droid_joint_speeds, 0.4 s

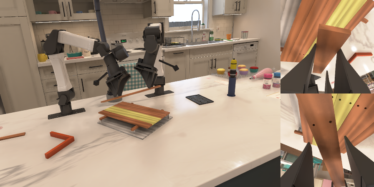R joints 60 -4 113 45 112 1, 272 -59 120, 53 17 -83, -71 63 -32, 54. L joints 33 8 87 68 72 -99, 375 79 164, 5 -41 -91, 70 -64 32, 34. Camera 1169 -317 412, -88 38 -30, 41 91 -7

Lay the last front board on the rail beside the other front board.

[0.00, -0.01, 0.03, -0.01, 0.00, 0.00, 0.28, 0.00, 0.00, 0.00, 0.00, 0.00, 0.00, 0.68]
